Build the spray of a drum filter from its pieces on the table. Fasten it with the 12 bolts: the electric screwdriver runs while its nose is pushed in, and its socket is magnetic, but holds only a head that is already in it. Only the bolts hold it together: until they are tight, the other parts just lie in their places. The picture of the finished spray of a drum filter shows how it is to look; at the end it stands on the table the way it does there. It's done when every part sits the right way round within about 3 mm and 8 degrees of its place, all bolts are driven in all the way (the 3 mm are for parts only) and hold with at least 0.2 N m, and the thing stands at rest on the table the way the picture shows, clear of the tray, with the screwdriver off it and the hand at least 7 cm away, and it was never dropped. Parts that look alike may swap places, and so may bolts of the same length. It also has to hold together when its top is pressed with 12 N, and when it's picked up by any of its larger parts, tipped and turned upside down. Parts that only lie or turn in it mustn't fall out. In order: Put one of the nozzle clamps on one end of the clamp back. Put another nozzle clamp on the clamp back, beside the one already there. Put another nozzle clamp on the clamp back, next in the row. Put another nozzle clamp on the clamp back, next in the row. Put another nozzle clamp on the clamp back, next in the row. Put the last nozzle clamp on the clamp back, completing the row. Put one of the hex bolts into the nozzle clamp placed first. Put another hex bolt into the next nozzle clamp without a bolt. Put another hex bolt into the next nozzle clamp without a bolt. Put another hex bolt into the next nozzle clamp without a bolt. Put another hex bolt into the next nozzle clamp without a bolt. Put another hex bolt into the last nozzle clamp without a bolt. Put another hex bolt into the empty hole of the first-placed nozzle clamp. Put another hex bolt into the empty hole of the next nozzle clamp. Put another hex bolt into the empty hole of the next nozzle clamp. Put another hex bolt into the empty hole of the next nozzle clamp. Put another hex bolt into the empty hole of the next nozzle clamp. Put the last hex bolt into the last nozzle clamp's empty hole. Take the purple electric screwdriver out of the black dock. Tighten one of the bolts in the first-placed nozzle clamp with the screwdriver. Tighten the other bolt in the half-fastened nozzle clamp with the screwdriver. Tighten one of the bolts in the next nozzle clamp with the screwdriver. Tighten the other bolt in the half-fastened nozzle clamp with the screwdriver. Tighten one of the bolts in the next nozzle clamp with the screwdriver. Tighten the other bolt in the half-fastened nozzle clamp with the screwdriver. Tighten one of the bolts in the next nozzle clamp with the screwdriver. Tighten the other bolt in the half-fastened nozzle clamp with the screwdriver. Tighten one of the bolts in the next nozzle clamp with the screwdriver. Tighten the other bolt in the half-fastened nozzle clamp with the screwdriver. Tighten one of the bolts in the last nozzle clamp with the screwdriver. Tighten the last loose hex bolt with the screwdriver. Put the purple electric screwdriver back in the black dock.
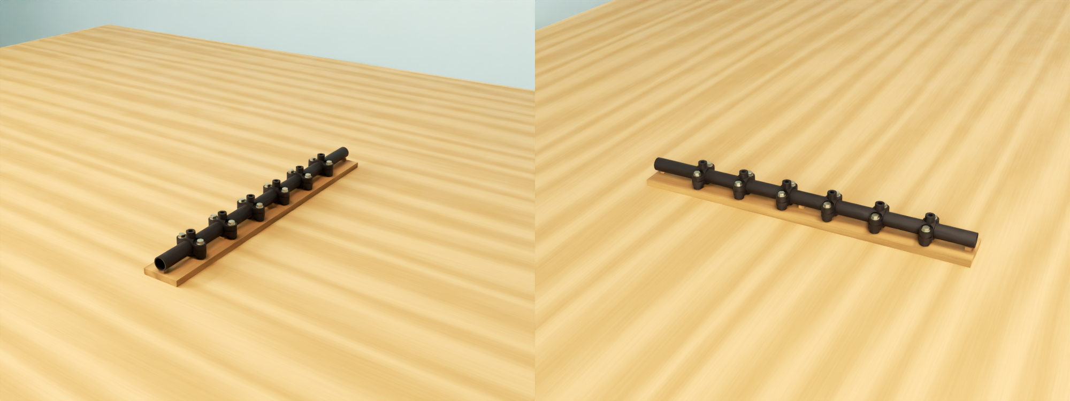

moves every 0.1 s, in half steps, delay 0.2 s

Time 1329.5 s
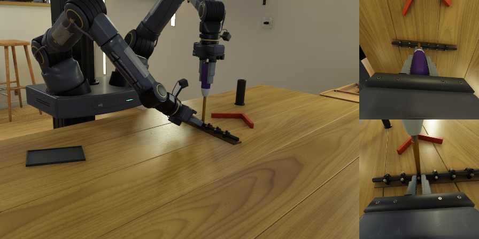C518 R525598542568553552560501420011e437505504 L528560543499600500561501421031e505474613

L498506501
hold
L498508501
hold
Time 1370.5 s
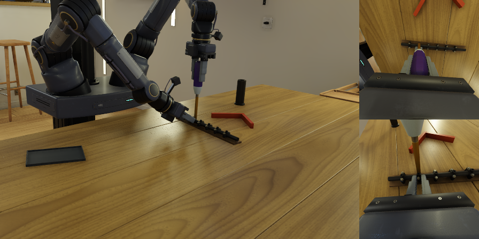C518 R519598550567553552560501420011e433506501 L521561552499600500561501421032e503470621

hold
hold
hold
hold
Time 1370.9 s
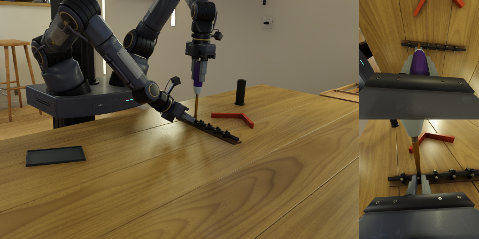C518 R519598550567553552560501420011e433506501 L521561552499600500561501421032e503470621

hold
hold
hold
hold
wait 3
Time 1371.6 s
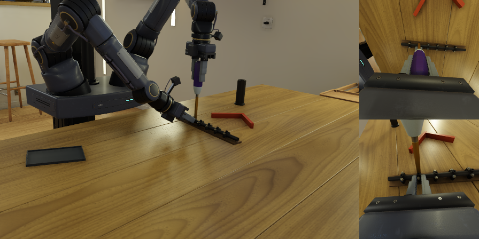C518 R519598550567553552560501420011e433506501 L521561552499600500561501421032e503470621

hold
hold
hold
hold
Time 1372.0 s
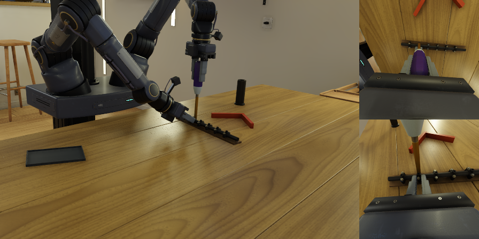C518 R519598550567553551560501420011e433506501 L521561552499600500561501421032e503470621

hold
hold
hold
hold
hold
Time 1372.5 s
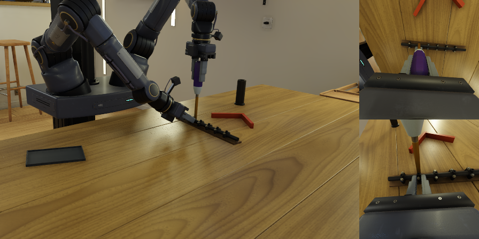C518 R519598550567553551560501420011e433506501 L521561552499600500561501421032e503470621

hold
hold
hold
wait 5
L500504503
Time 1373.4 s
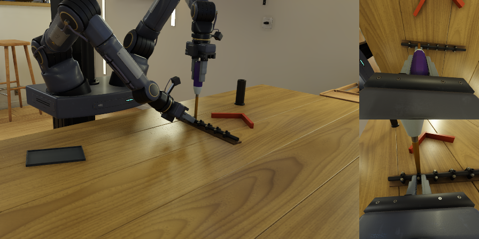C518 R519598550567553551560501420011e433506501 L521561552499600500561501421032e503470621

L500498503
L500486503
L497476502
R498500501 L497472502
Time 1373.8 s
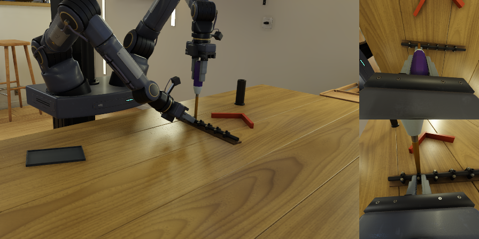C518 R519598550567553552560501420011e433506501 L521560552499600500561501421032e502470622

R498498501500500500509 L497478500
L498488501
hold
hold
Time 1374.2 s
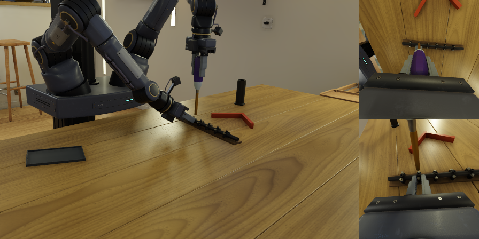C518 R519598550567553552560501420011e433506501 L521556552499600500561501421032e501469623

hold
hold
R496498501
R492494496
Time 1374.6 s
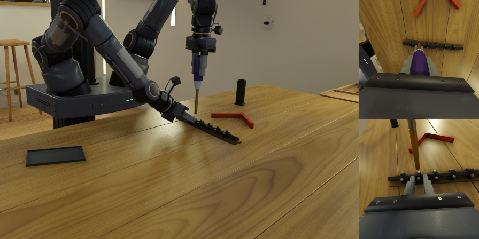C518 R519598550567553552560501420020e433506501 L521556553499600500561501421032e501469623

R487490493
R481486492
R473486498
R466490519
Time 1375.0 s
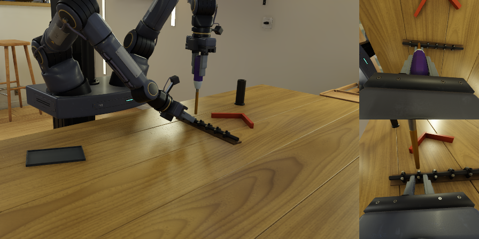C518 R517596549567553552560501420020e431503501 L521556553499600500561501421032e501469623

R465496540e482508484
R474504541
R489508534
R504510525 L495498497
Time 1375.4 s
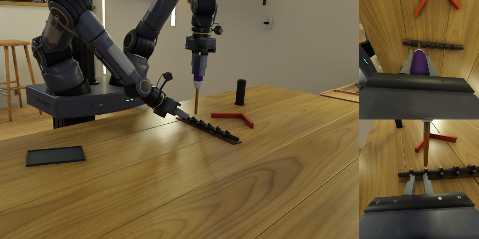C518 R510595554567553551560501420020e427504498 L521556553499600500561501421032e501469623

R511510517 L488496491
R509508511 L479496483
R506504508 L474496480
L478496484
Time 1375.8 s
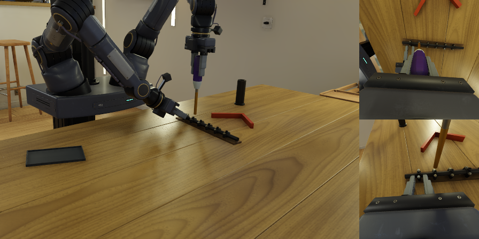C518 R511597559567553552560501420020e431507498 L520556551499600500561501421032e501469621

L484496492
hold
hold
R498500501500500500488
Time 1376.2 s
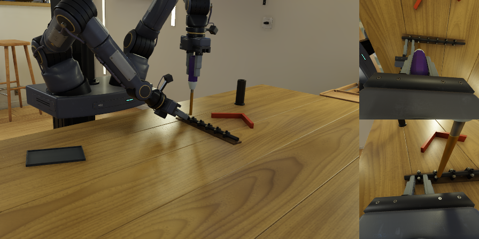C518 R512597559567553552560501420020e431507499 L516556548499600500561501421032e500469620

hold
hold
hold
L497498500
hold
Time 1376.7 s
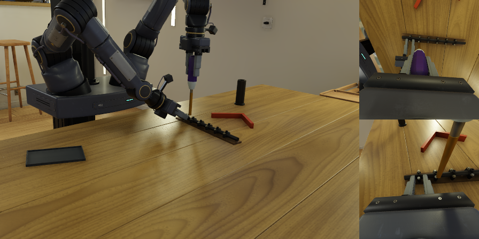C518 R512598559567553552560501420011e431507499 L516556548499600500561501421032e500469620

L498496501
hold
R500502503
hold
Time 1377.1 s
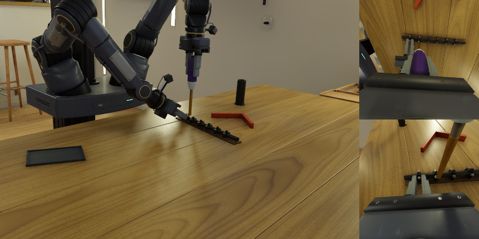C518 R512598559567553552560501420011e431507499 L516556548499600500561501421032e500469620

hold
hold
hold
hold
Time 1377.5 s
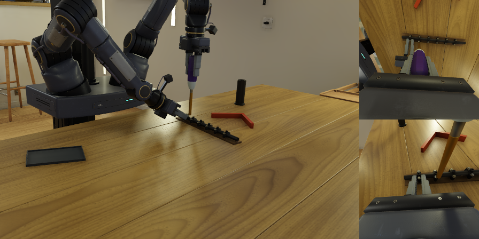C518 R512598559567553552560501420011e431507499 L516556548499600500561501421032e500469620

hold
hold
hold
hold
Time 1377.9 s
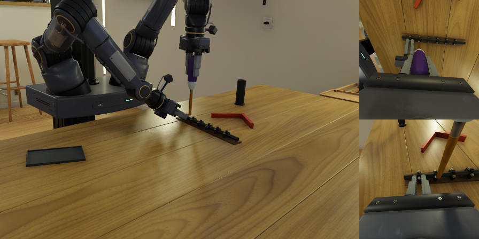C518 R512598559567553552560501420011e431507499 L516556548499600500561501421032e501469620

hold
hold
hold
hold
hold
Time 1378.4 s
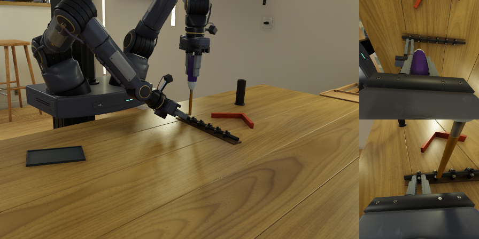C518 R512598559567553552560501420011e431507499 L516556548499600500561501421032e500469620

hold
hold
hold
hold
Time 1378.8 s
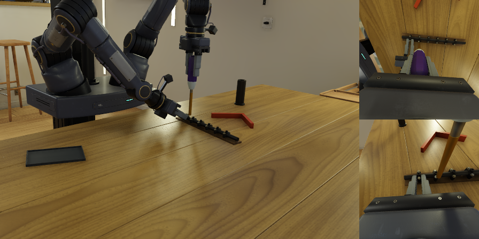C518 R512598559567553552560501420011e431507499 L516556548499600500561501421032e500469620

hold
hold
hold
hold
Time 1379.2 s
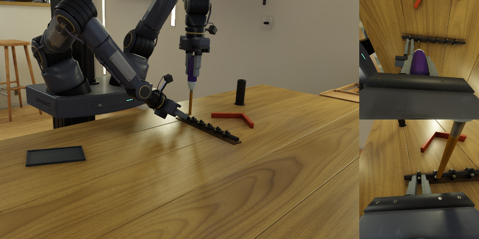C518 R512598559567553552560501420011e431507499 L516556548499600500561501421032e500469620

hold
hold
hold
hold
hold
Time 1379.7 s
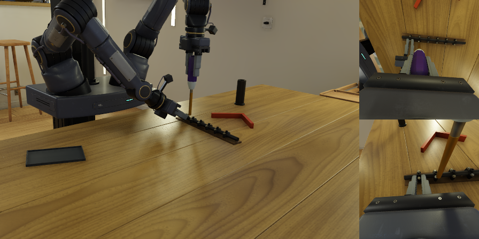C518 R512598559567553552560501420011e431507499 L516556548499600500561501421032e500469620

hold
hold
hold
hold
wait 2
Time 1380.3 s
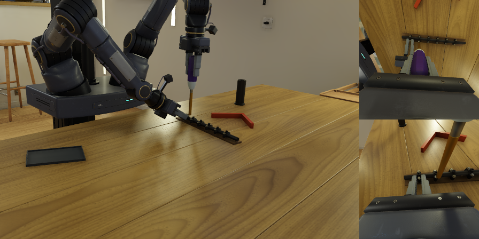C518 R512598559567553552560501420011e431507499 L516556548499600500561501421032e500469620

hold
hold
hold
hold
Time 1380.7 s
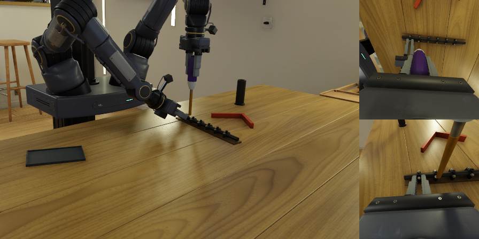C518 R512598559567553552560501420011e431507499 L516556548499600500561501421032e500469620

hold
hold
hold
hold
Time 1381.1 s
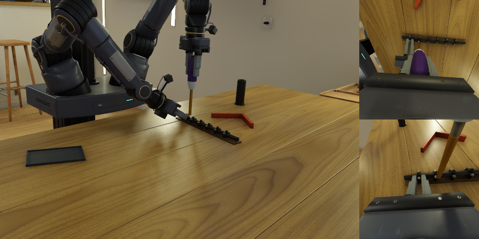C518 R512598559567553552560501420011e431507499 L516556548499600500561501421032e500469620

hold
hold
hold
hold
hold
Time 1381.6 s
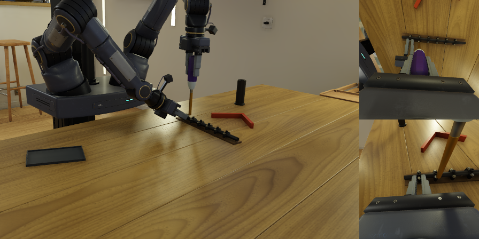C518 R512598559567553552560501420011e431507499 L516556548499600500561501421032e500469620

hold
hold
hold
hold
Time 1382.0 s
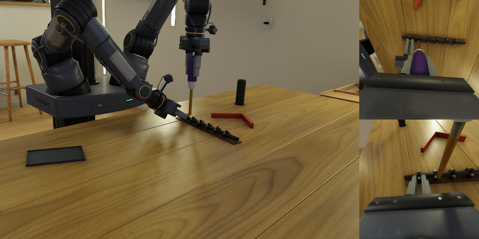C518 R512598559567553552560501420011e431507499 L516556548499600500561501421032e500469620

hold
hold
hold
hold
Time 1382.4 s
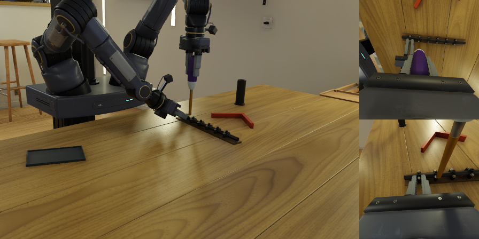C518 R512598559567553552560501420011e431507499 L516556548499600500561501421032e500469620

hold
hold
hold
hold
